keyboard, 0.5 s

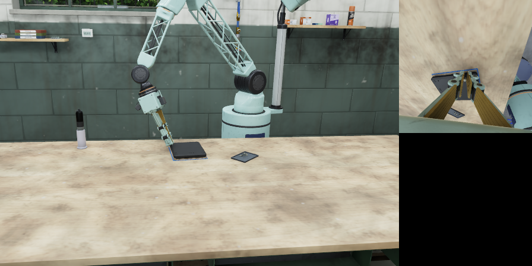R -141 533 1612, 39 91 -13, 16 7 98, 8. Base. Camera 580, 0 29 96, 100 -2 0

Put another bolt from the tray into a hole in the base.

> z7
